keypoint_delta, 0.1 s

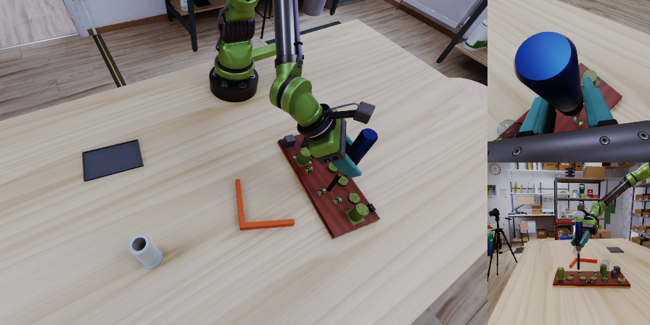R 260 423 297, 74 65 -19, -25 0 -97, 37. Camera 588, 6 83 56, 100 -7 0

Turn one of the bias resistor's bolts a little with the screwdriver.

R499507507491499465509499535
